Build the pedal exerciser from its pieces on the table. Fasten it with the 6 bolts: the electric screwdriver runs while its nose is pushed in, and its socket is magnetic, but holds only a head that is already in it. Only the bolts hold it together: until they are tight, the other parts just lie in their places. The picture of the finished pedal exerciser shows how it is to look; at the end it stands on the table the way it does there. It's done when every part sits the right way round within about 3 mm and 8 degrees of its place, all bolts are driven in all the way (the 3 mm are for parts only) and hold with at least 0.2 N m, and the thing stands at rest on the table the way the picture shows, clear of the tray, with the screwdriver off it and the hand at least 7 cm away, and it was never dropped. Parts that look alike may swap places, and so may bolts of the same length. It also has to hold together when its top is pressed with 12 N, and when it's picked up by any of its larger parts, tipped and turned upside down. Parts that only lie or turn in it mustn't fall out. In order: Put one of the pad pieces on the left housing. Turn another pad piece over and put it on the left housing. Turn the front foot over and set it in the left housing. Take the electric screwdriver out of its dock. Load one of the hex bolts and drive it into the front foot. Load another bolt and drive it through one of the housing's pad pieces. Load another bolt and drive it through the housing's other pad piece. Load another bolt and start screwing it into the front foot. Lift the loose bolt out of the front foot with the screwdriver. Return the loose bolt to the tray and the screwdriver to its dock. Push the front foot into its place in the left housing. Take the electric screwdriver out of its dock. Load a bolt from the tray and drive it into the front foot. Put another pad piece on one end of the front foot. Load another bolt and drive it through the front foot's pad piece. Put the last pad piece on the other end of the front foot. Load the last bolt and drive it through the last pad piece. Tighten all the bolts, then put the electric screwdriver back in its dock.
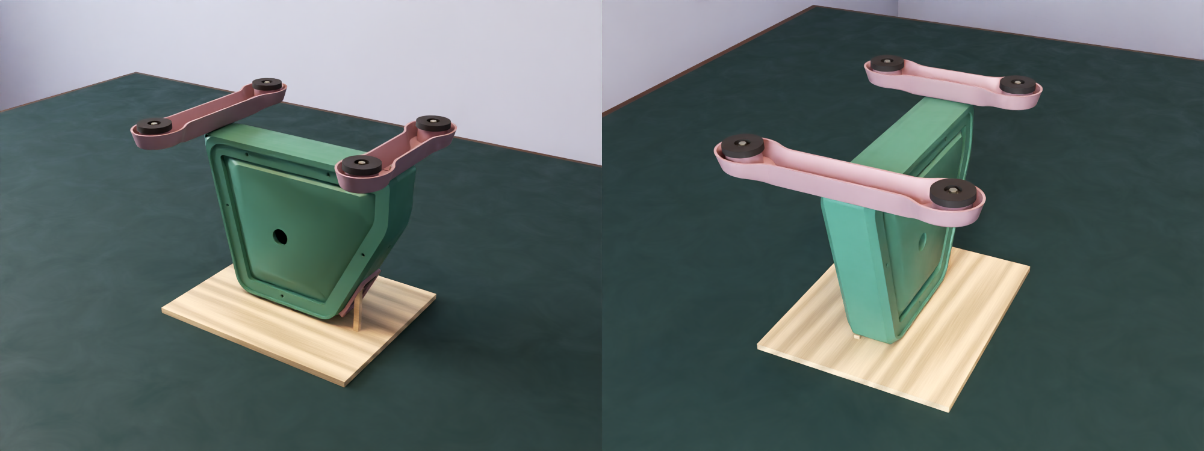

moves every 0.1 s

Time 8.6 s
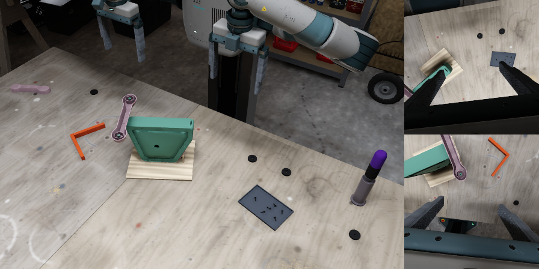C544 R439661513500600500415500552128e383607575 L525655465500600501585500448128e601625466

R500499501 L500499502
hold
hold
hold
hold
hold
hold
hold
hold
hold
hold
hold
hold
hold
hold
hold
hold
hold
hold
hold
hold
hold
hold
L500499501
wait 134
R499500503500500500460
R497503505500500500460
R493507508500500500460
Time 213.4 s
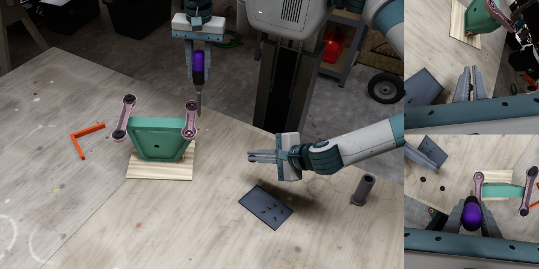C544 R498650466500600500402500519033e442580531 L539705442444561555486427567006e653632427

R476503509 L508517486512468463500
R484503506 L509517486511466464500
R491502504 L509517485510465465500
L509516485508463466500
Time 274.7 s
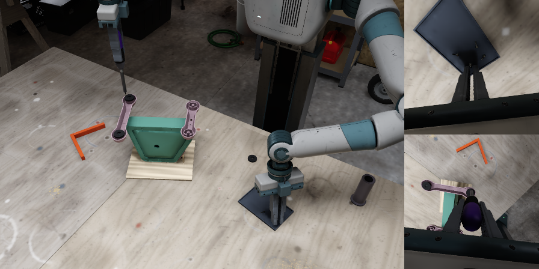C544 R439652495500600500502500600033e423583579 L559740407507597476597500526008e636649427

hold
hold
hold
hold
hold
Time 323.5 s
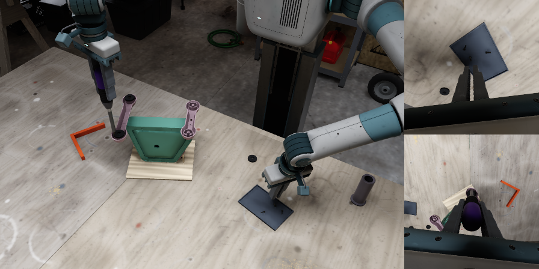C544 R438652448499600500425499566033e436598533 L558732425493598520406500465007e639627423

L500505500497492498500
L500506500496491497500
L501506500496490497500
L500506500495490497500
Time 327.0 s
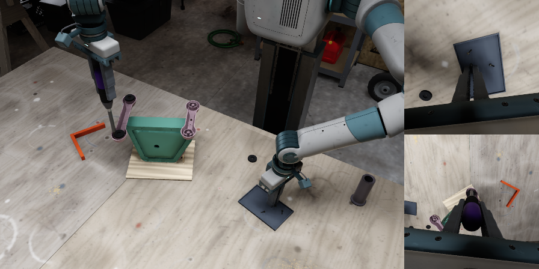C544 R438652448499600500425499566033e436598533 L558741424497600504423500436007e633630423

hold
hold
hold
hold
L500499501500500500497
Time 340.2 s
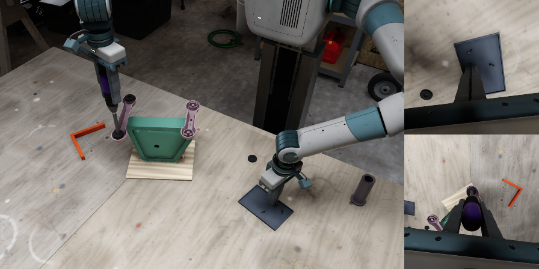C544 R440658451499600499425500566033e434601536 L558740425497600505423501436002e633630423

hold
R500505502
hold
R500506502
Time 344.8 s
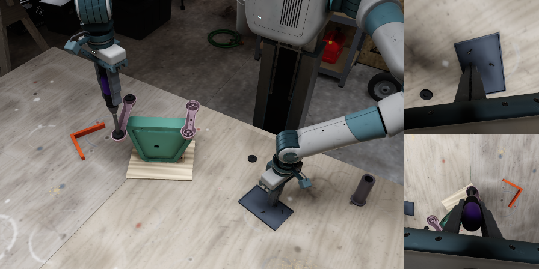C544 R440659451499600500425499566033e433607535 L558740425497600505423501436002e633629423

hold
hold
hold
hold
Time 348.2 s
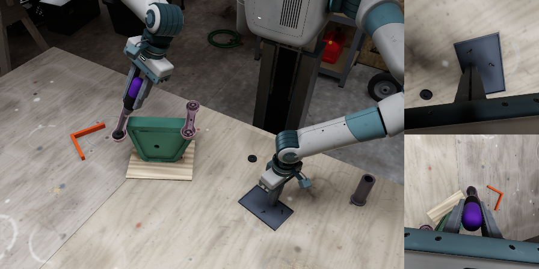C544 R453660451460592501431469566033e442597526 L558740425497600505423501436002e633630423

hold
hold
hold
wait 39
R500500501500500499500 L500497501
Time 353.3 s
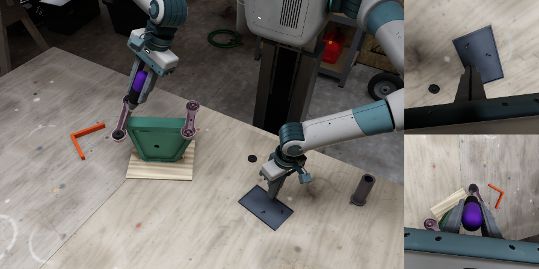C544 R458655451462593500429471564033e443592526 L557732427493599509414498449002e637626423

R539485503503493494500 L487479513507535515500
R546485503503491493500 L485479515506539519500
R551486504503490492500e515486489 L485479517505541521500
R554486504503490491500e517480490 L486479518504542523500
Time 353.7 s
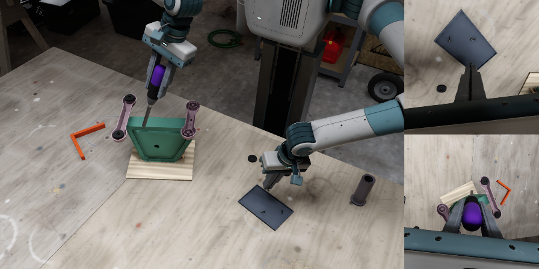C544 R472651451469595500421474555033e446589524 L552726431480596521402483487002e643627424

R555487504503489491500 L486479519503542525500
R555488504503489491500 L486479518501541526500
R555488503502489491500 L485480518499540528500
R555489503502489491500 L484479518498539529500
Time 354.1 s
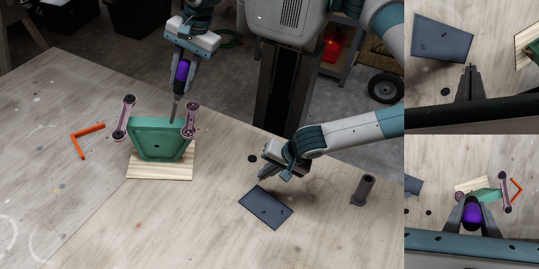C544 R489647452479598500413481545033e452584521 L548719436467588534415456529002e649631425

R554489505502489491500e517497486 L484479518497538531500
R556491505502489491500 L484478518495536532500e511521506
R557493505501489491500 L485479517494535533500
R558496505501489491500 L484478516492533535500
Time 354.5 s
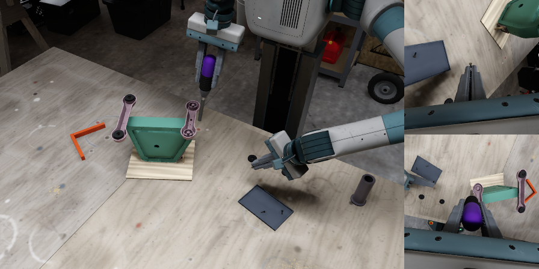C544 R507645453488599500407489534033e457583516 L543713441454576546451435559002e653637427

R555500505501489492500 L485478516492532535500
R550503505500490492500 L485478517490530537500
R545506504500491493500 L485477518489529538500
R536507503500492494500 L485477518488527539500
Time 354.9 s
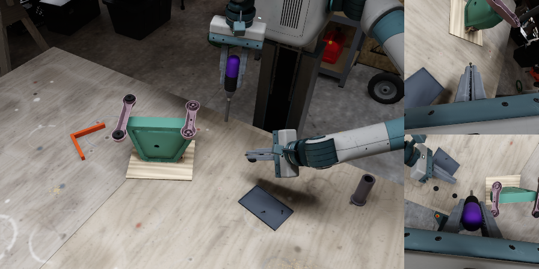C544 R523647454496600500403496523033e462585512 L538706446444561556500433574002e656645430

R527509503500494495500 L485476517487525540500
R517508502 L485476517487523540500
R508507501 L485476517486521541500
R503504501500499499500 L486476518485519541500
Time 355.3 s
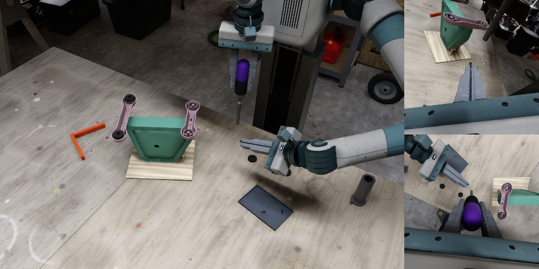C544 R528650454499600500402499519033e464588509 L533699451436544563544454577002e657655433

L487477517485517541500
L489480516486514537500
L491482514488510532500e495526511
L493487511491507525500
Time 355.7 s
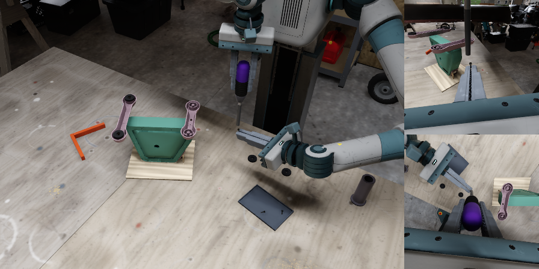C544 R529650454500600500402500519033e464588509 L530694455432529567566484573002e656665437

L495490508494504518500
L497494505496503510500
L498497503498501505500
L499498502
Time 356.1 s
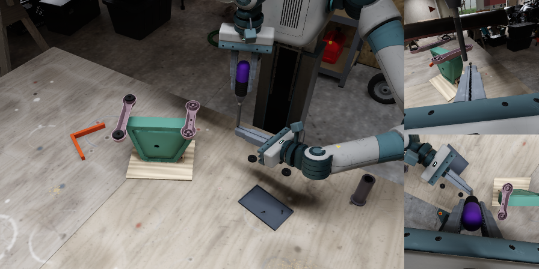C544 R529650454500600500402500519033e464588509 L529691456431522568570499571002e656668439

hold
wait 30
R500498504
R500499506
R501501509
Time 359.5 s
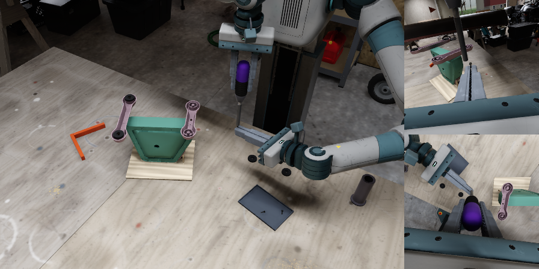C544 R529650454500600500402500519033e463588509 L529691456430522568570500571002e656669439

R501502510
R501503509
R501503506
R500504504
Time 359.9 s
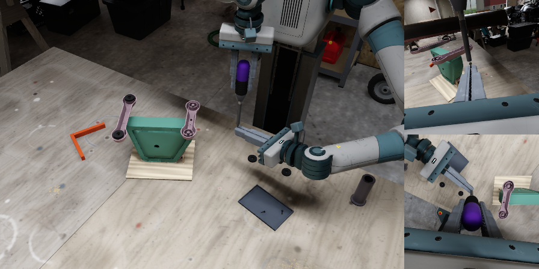C544 R529652457500600500402500519033e462589509 L529691457430522568570500571002e656669439

R500504502
hold
R500501501
hold
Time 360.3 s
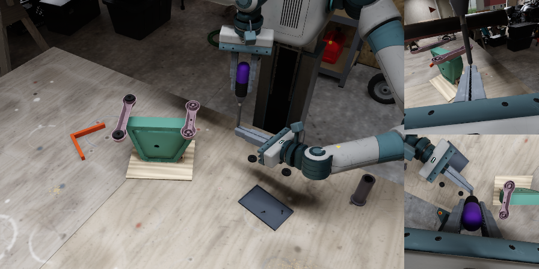C544 R529653457500600500402500519033e462590509 L529691456430522568570500571002e656669439

hold
L500498502
hold
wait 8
R500499500
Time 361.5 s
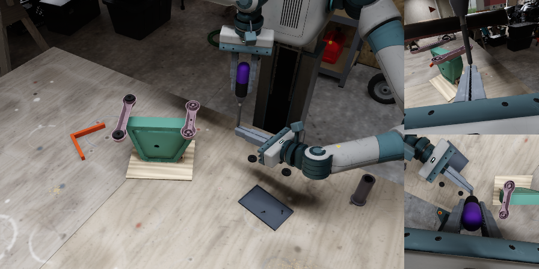C544 R529653457500600501402499519033e463590509 L529691457430522568570500571002e656669439

R500500500
hold
hold
R501499501
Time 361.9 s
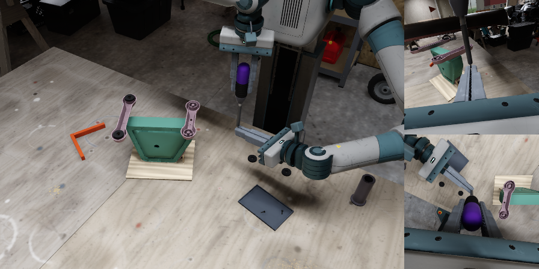C544 R529653456499600501402499519033e463590509 L529692456430522568570500571002e656668439

R502499502
R502499503
R501500504
R499500504
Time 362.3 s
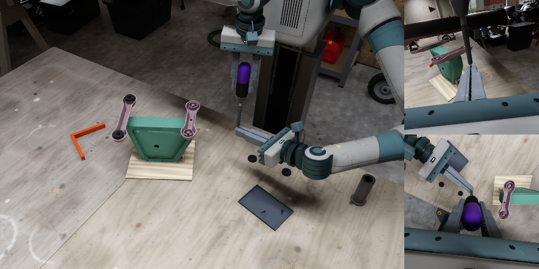C544 R530653457499600500402499519033e463590509 L529692457431522568570500571002e656668439

R498500503
R497500501
R498500499500502499500
R500500500499509500500
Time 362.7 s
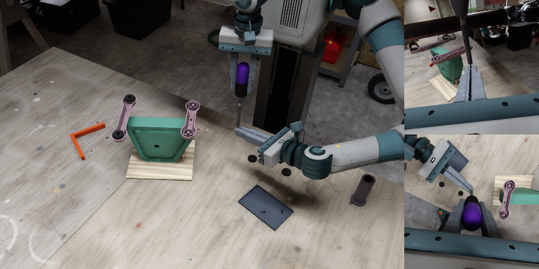C544 R529653457500600500402500519033e462590509 L529692457431523568570500571002e656668439

R501500500499517500500e502496500
R501501502499523500500
R501501502499525500500
R500500502499525500500
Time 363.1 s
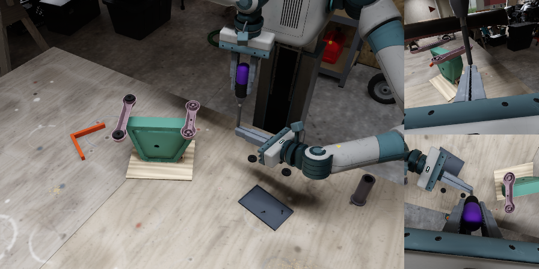C544 R529654457500600500409499542033e463589509 L529692457431522568570500571002e656668439

R500499501499525500500
R500499501499526500500
R500499501499526500500
R500499501499526500500
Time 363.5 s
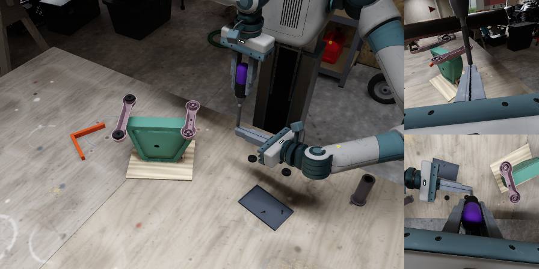C544 R529654457499600500422499562033e463587510 L529691457431522568570500571001e656668439

R500499501499526500500e502494502
R499499500499526500500
R499499500499525500500
R499499500499525500500
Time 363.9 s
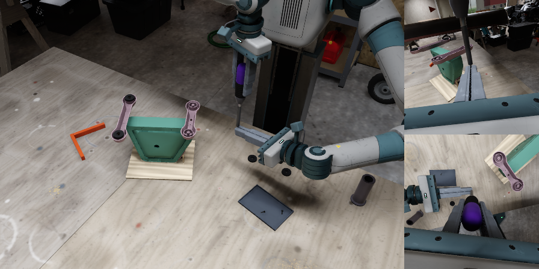C544 R529654456500600501445499583033e464585510 L529691457430522568570500571001e656669439

R499500501499525500500
R499500501499526500500
R500499501499526500500
R500499501499526501500e503492501
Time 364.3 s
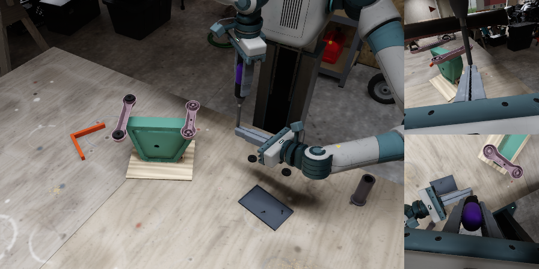C544 R529654456500600501470499595033e464583511 L529691457430522568570500571002e656669439

R500500501499525501500
R500500501499525501500
R499500501499523500500
R499500501499516500500
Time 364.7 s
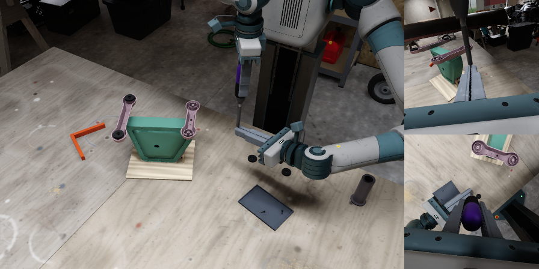C544 R529654456500600501496499600033e465581511 L529692457430522568570500571002e656669439

R499500502499509500500
hold
hold
hold
hold
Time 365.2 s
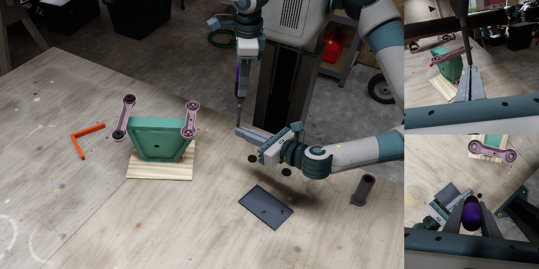C544 R529654456500600500501500600033e465580512 L529692457431523568570500571002e656669439

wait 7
R499499501
R499498501
R499497501499494500500
R499497502499487501500
R499497502499480501500
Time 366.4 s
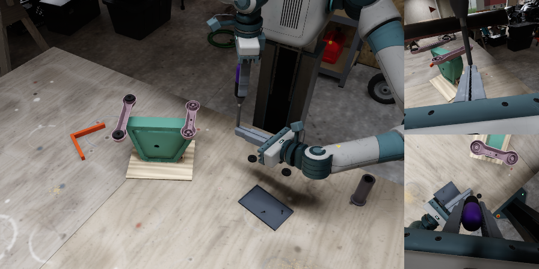C544 R529654456500600500494500600033e464581512 L529691457430522568570500571002e656669439

R499498502499476501500
R499498501499475500500e499506498
R499498501500475500500
R499498501500475501500
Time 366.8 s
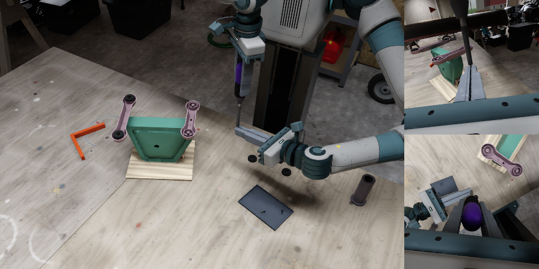C544 R529654456501600501468500595033e464582511 L529691457430522568570500571001e656669439

R500497502499474501500
R500497502499474501500
R499498502499474500500
R499498501499474500500
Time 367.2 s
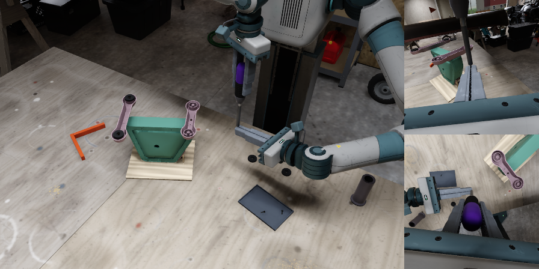C544 R529654457500600500443500582033e463585511 L529691457430522568570500571001e656669439

R500498501499475500500
R500498501499475501500
R501498501499475501500
R501498501499474500500e500504498
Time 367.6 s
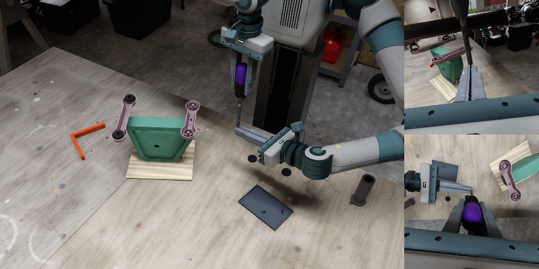C544 R529654457500600501423499563033e463587510 L529691456430522568570500571002e656669439

R500498501499474500500
R499498502499474500500
R499498502499474500500
R499498502499475500500
